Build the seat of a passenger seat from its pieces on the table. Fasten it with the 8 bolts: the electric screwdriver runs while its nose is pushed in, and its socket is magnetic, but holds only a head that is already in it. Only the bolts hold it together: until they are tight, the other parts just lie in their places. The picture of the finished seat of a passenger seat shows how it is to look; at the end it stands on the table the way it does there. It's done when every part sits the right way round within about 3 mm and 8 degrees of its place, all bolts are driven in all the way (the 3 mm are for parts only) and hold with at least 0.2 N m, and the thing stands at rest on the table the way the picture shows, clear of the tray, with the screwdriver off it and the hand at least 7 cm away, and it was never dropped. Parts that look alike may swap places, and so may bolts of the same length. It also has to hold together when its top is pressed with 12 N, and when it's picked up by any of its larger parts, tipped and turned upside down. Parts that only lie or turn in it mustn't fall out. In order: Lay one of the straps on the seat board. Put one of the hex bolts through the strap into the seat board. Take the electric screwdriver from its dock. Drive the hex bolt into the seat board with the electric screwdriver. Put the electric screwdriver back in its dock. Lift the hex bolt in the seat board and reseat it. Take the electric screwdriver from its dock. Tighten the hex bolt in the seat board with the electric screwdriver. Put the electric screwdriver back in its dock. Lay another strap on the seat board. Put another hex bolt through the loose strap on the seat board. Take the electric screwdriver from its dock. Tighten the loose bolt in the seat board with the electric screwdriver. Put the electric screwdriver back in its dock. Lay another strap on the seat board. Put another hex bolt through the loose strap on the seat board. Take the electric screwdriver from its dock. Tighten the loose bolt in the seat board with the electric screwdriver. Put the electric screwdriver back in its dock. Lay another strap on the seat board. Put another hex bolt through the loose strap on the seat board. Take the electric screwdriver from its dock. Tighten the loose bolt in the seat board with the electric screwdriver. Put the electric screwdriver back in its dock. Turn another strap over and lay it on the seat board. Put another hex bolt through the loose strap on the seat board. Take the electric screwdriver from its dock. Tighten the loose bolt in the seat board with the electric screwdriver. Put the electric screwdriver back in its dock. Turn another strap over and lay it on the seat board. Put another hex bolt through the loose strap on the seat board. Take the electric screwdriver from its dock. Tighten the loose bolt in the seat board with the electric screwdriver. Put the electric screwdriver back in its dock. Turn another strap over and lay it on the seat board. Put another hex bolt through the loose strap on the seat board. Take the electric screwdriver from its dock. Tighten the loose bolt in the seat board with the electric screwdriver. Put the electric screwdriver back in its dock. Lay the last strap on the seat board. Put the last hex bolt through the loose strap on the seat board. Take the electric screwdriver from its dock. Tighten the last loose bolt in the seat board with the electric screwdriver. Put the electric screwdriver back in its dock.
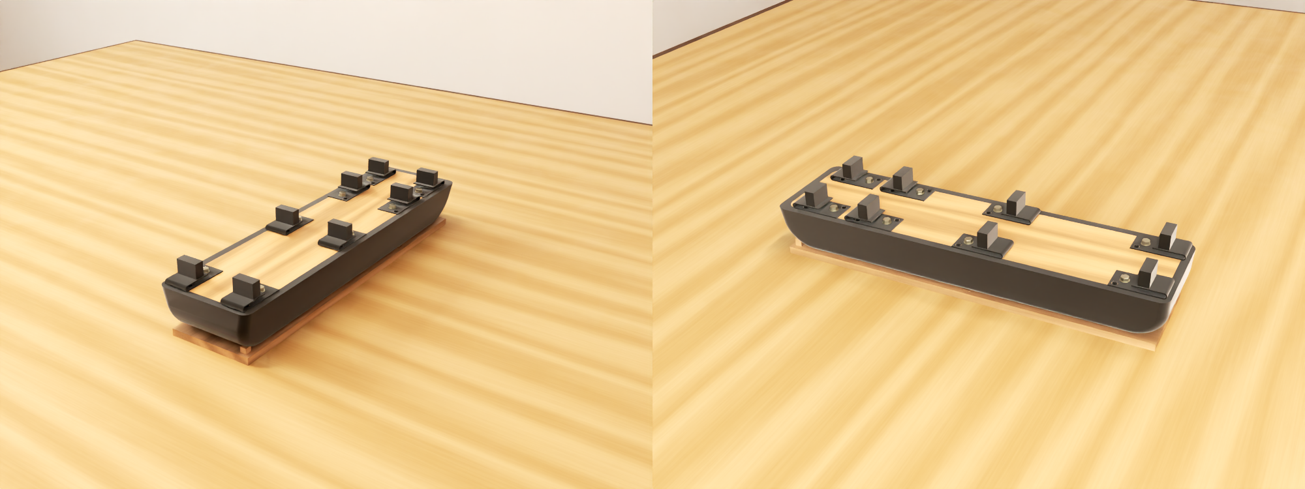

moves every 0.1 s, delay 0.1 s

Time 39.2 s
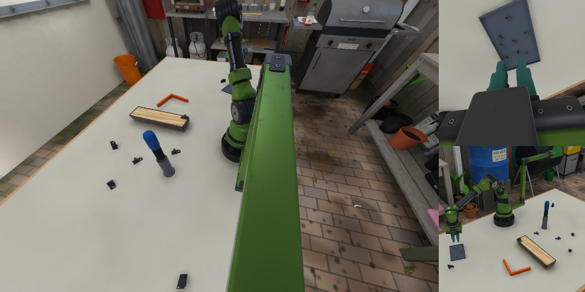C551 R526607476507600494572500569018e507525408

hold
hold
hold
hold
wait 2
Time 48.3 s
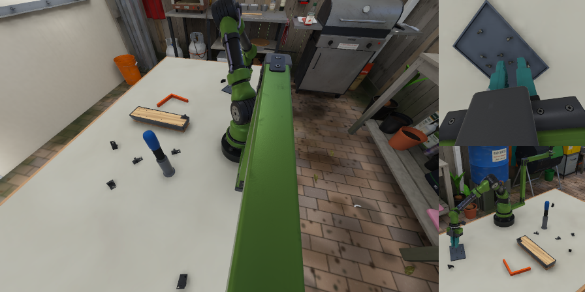C551 R533624474488597523596505529018e506524406

R508491505487526498500e482521512
R507492504488525497500
R506495504489522497500
R505498504492517498500
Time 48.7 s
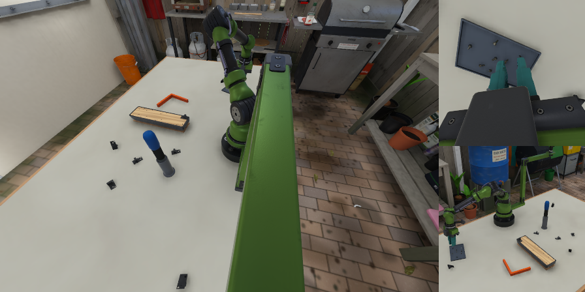C551 R536620476498600505599503488018e498534412

R505501503495512498500
R503503502497506498500
R501505501499502499500
R500504500
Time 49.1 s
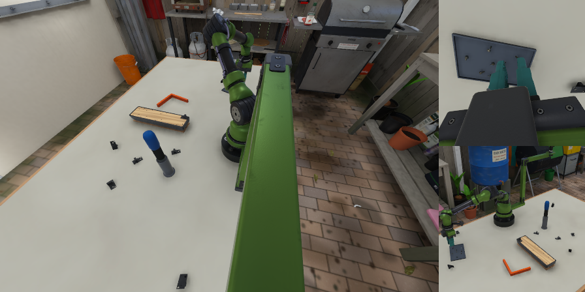C551 R538621477501600500597499476018e498537415

hold
hold
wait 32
R500500500500498500500
R500499500500495500500
